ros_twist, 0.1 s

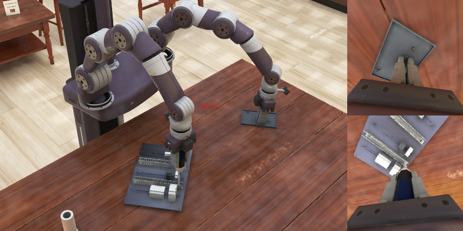R 460 -204 149, 0 0 -100, 25 97 0, 33. L 510 309 17, -5 -6 -100, 72 -70 1, 10. Base. Camera 1071 -1062 1218, -46 62 -64, 80 60 1

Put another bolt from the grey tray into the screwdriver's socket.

right_twist: {linear: {x: 0.005, y: -0.005, z: 0.003}, angular: {x: 0.00, y: 0.00, z: 0.00}}
right_gripper: {position: 0.000}
left_twist: {linear: {x: 0.000, y: 0.002, z: -0.010}, angular: {x: 0.00, y: 0.00, z: 0.00}}
left_gripper: {position: 0.010}
cmd_vel: {linear: {x: 0.000, y: 0.000}, angular: {z: 0.00}}
